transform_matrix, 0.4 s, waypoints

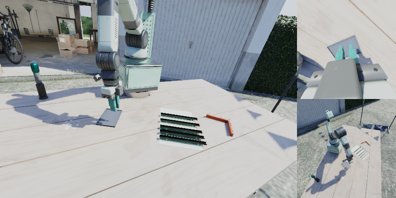R 312 -246 97, -1 11 -99, 71 -70 -9, 17. Camera 861 -373 451, -77 43 -47, 43 90 11
matrix: 0.703 0.712 -0.014 0.312 0.708 -0.697 0.112 -0.246 0.070 -0.088 -0.994 0.097; gripper: 0.017

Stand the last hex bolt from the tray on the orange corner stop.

matrix: 0.396 0.917 -0.036 0.282 0.914 -0.398 -0.077 -0.276 -0.085 -0.003 -0.996 0.081
